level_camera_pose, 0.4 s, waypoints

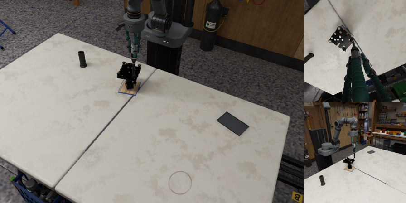R -63 791 1148, -1 100 0, 95 1 -31, 32. Base. Camera 1098, 3 71 71, 100 -4 0
R484698537499600500595501469032 B500500500

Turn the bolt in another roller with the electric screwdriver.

R485699538501600500595499469001
